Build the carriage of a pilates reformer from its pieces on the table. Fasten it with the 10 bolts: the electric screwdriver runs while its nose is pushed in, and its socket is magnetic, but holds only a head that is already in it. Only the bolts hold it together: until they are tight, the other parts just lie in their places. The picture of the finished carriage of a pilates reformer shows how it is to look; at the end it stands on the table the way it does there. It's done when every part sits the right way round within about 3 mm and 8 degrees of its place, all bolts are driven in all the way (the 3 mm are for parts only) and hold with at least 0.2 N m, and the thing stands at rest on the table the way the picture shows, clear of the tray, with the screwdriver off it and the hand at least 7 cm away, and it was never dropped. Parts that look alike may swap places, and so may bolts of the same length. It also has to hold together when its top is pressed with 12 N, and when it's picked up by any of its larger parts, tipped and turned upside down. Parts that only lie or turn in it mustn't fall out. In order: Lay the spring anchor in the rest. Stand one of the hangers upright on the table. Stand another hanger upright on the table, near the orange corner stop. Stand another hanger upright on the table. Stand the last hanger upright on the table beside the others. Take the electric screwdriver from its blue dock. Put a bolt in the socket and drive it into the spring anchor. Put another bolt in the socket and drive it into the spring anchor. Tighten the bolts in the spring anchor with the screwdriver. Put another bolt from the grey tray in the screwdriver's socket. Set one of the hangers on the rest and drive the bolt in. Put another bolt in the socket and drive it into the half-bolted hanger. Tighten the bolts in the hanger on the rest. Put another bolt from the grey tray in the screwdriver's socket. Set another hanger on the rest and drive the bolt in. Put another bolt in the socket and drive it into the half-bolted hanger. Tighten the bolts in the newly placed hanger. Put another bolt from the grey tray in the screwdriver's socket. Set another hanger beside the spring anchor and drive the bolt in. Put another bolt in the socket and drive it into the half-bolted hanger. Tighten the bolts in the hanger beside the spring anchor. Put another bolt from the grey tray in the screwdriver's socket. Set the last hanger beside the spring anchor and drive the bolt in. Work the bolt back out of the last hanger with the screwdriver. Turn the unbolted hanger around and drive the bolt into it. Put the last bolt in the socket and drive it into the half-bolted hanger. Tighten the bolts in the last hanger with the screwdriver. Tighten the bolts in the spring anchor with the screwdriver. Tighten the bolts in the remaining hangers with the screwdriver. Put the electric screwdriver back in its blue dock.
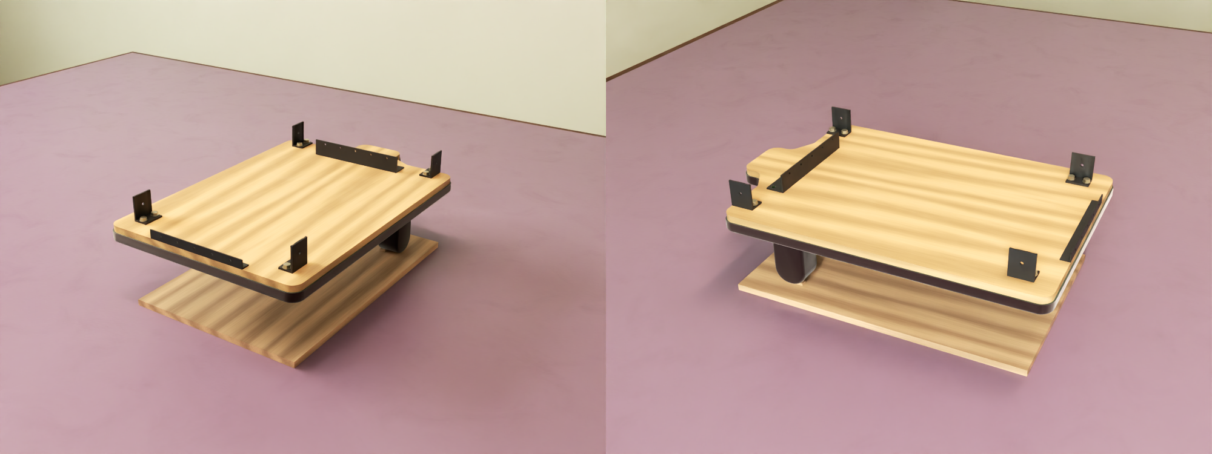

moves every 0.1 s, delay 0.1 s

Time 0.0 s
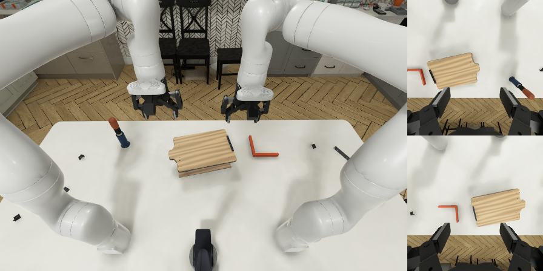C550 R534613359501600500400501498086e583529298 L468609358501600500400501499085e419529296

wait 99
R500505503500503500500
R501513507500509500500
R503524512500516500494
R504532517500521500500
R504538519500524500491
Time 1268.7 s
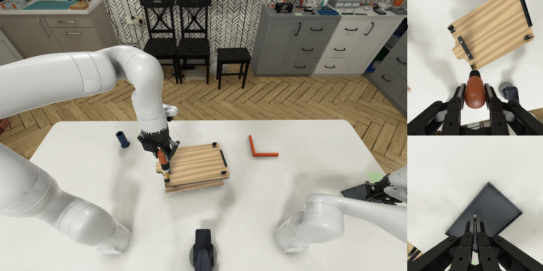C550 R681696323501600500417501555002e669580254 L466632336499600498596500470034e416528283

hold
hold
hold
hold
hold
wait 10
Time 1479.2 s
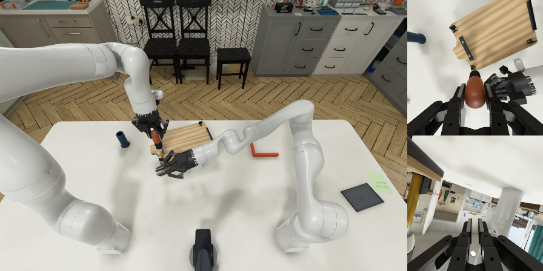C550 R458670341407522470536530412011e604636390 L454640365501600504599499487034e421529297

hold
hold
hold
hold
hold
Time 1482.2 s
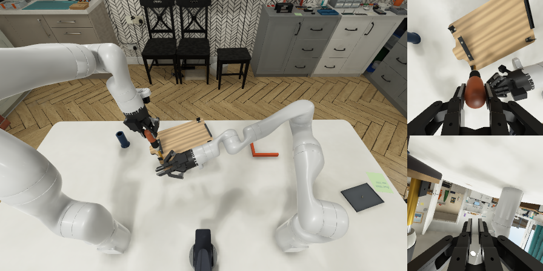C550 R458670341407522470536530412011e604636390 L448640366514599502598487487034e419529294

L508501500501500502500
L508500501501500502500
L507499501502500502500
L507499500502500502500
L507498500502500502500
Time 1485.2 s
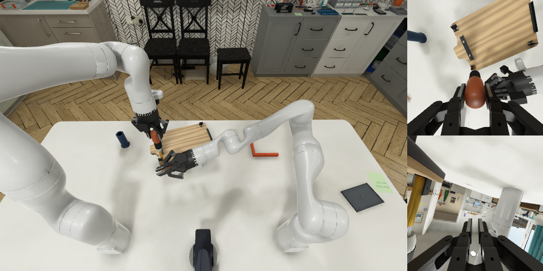C550 R458670341407522470536530412011e604636390 L454640365501600503599500488034e421529298

hold
hold
hold
hold
hold
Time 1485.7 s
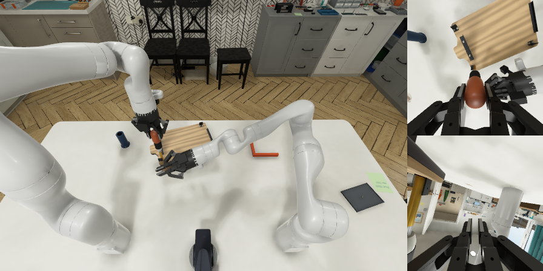C550 R458670341407522470536530412011e604636390 L454640365501600503599500488034e421529298

hold
hold
hold
hold
hold
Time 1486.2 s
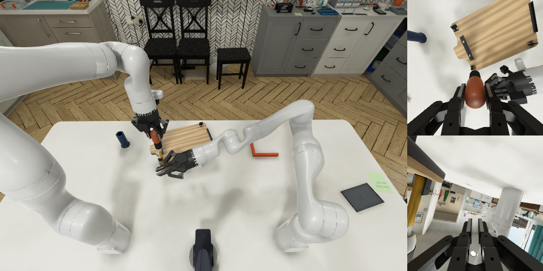C550 R458670341407522470536530412011e604636390 L454640365501600503599500488034e421529298

hold
hold
hold
hold
hold
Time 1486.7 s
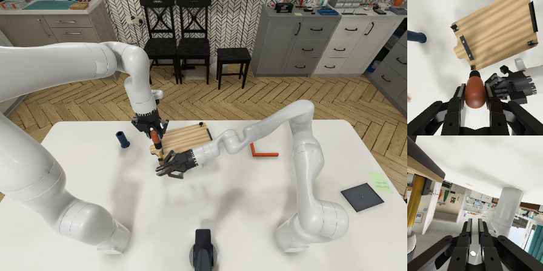C550 R458670341407522470536530412011e604636390 L454640365501600503599500488034e421529298

hold
hold
hold
hold
hold
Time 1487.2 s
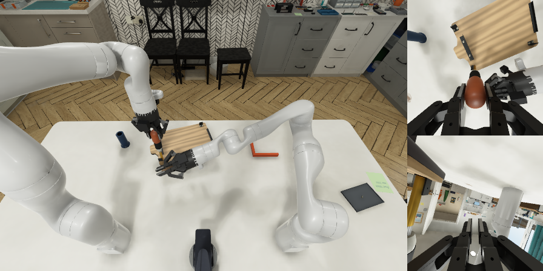C550 R458670341407522470536530412011e604636390 L454640365501600503599500488034e421529298

hold
hold
hold
hold
hold
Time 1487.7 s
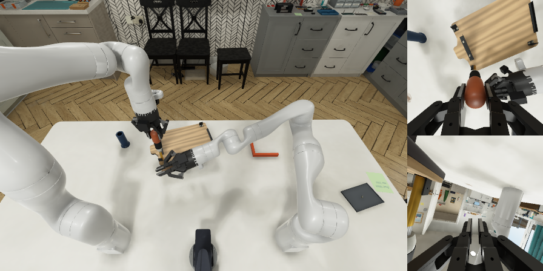C550 R458670341407522470536530412011e604636390 L454640365501600503599500488034e421529298

hold
hold
hold
hold
hold
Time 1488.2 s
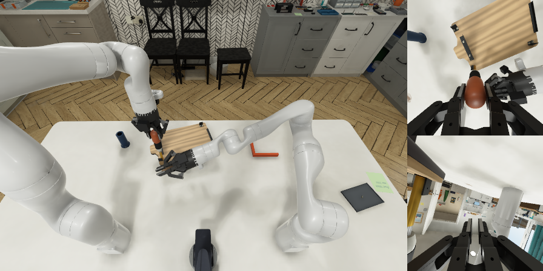C550 R458670341407522470536530412011e604636390 L454640365501600503599500488034e421529298

hold
hold
hold
hold
hold
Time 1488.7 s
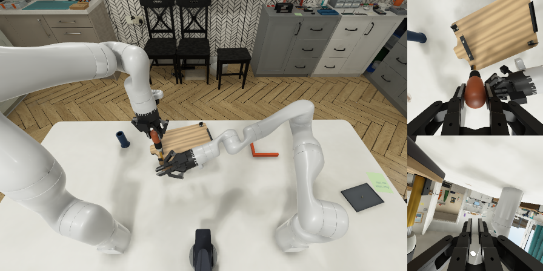C550 R458670341407522470536530412011e604636390 L454640365501600503599500488034e421529298

hold
hold
hold
hold
hold
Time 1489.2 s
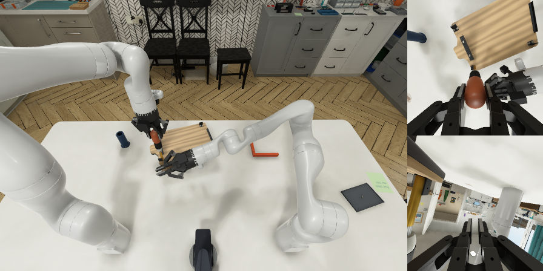C550 R458670341407522470536530412011e604636390 L454640365501600503599500488034e421529298

hold
hold
hold
hold
hold
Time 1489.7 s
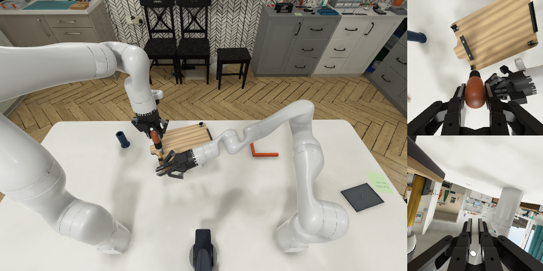C550 R458670341407522470536530412011e604636390 L454640365501600503599500488034e421529298

hold
hold
hold
hold
hold
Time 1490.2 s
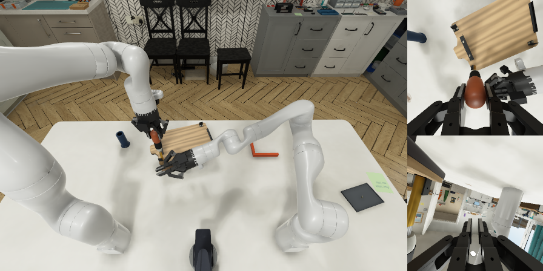C550 R458670341407522470536530412011e604636390 L454640365501600503599500488034e421529298

hold
hold
hold
hold
hold
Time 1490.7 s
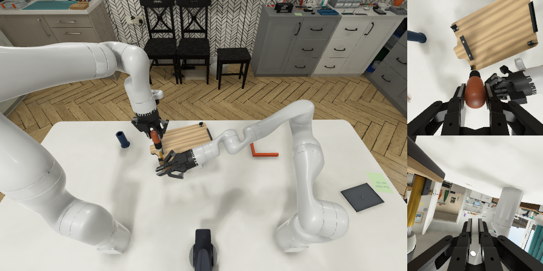C550 R458670341407522470536530412011e604636390 L454640365501600503599499488034e421529298

hold
hold
hold
hold
hold
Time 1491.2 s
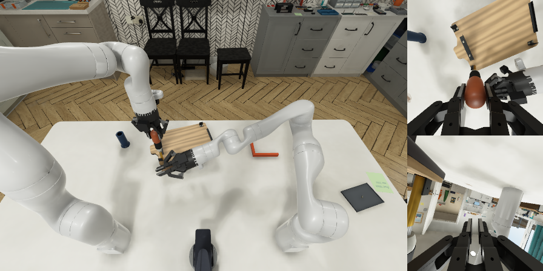C550 R458670341407522470536530412011e604636390 L454640365501600503599500488034e421529298

hold
hold
hold
hold
hold
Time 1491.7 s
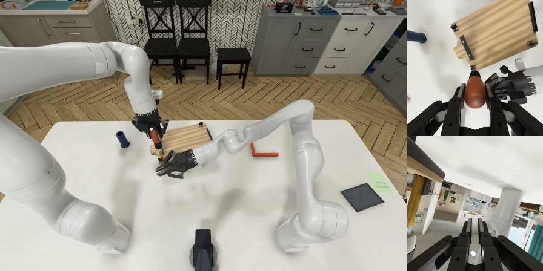C550 R458670341407522470536530412011e604636390 L454640365501600503599499488034e421529298

hold
hold
hold
hold
hold
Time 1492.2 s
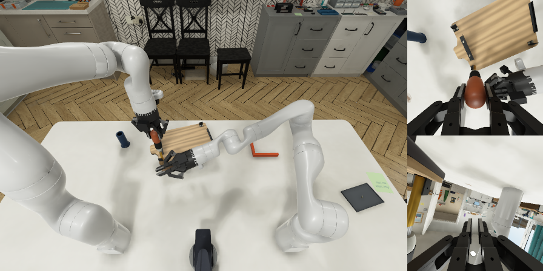C550 R458670341407522470536530412011e604636390 L454640365501600503599499488034e421529298

hold
hold
hold
hold
L501501501
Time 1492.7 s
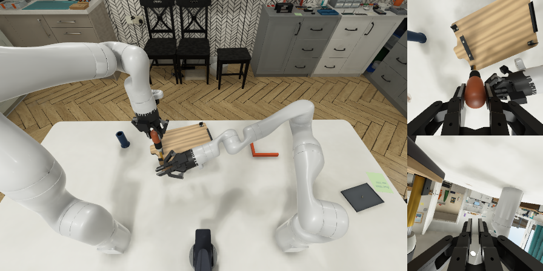C550 R458670341407522470536530412011e604636390 L454640365501600503599500488034e421529298

L500506500
L499507500
hold
L499501500
L500497500
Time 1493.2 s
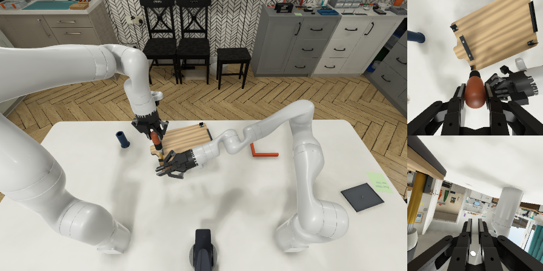C550 R458670341407522470536530412011e604636390 L453642364502600503599499487034e421529298

L500496500
L500495501
hold
hold
hold
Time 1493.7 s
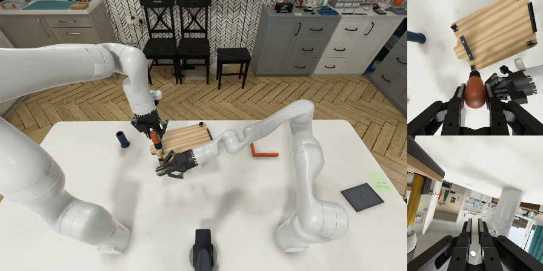C550 R458670341407522470536530412011e604636390 L453640364502600504599499487034e420529297

hold
hold
hold
hold
hold
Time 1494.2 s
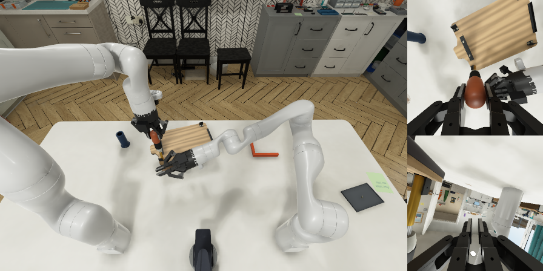C550 R458670341407522470536530412011e604636390 L453640364502600504599499487034e420529297

hold
hold
hold
hold
hold
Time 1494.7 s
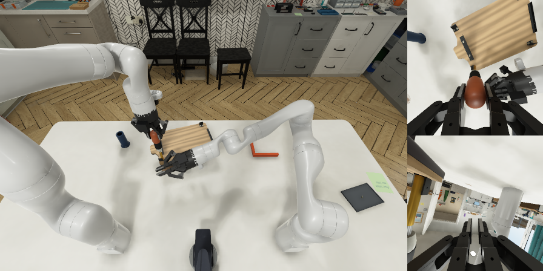C550 R458670341407522470536530412011e604636390 L453640364502600504599499487034e420529297

hold
hold
hold
hold
hold
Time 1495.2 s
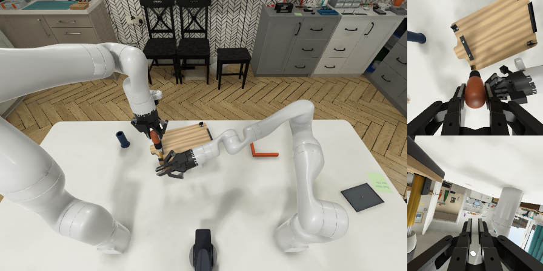C550 R458670341407522470536530412011e604636390 L453640364502600504599499487034e420529297

hold
hold
hold
hold
hold
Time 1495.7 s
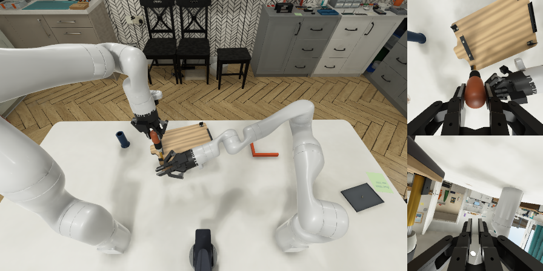C550 R458670341407522470536530412011e604636390 L453640364502600504599499487034e420529297

hold
hold
hold
hold
hold
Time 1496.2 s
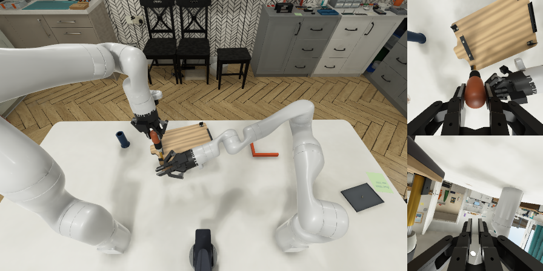C550 R458670341407522470536530412011e604636390 L453640364502600504599499487034e420529297

hold
hold
hold
hold
hold
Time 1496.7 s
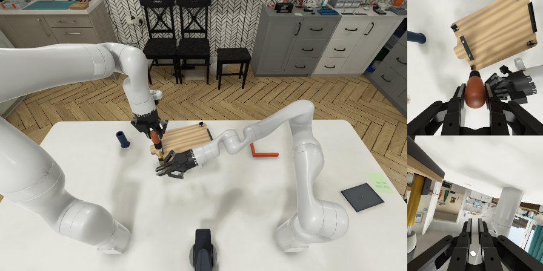C550 R458670341407522470536530412011e604636390 L453640364502600504599499488034e420529297

hold
hold
hold
hold
hold
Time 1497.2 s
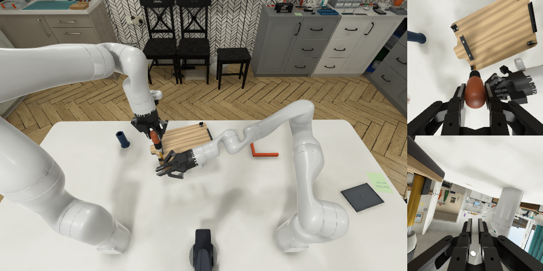C550 R458670341407522470536530412011e604636390 L453640364502600504599499488034e420529297

hold
hold
hold
hold
hold
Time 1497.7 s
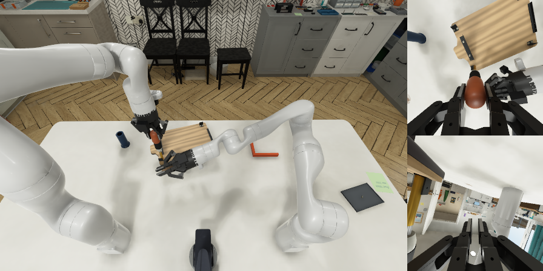C550 R458670341407522470536530412011e604636390 L453640364502600504599499487034e420529297

hold
hold
hold
hold
hold
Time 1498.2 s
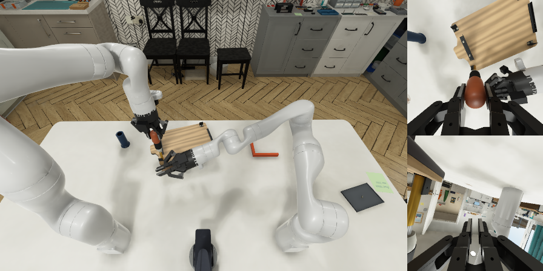C550 R458670341407522470536530412011e604636390 L453640364502600504599499487034e420529297

hold
hold
hold
hold
hold
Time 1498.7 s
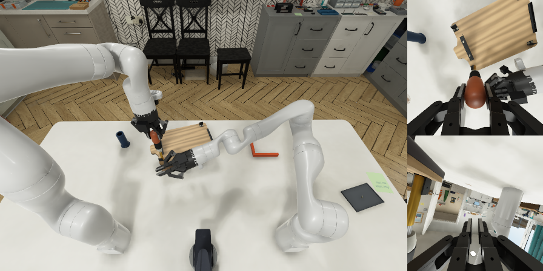C550 R458670341407522470536530412011e604636390 L453640364502600504599499487034e420529297

hold
hold
hold
hold
hold
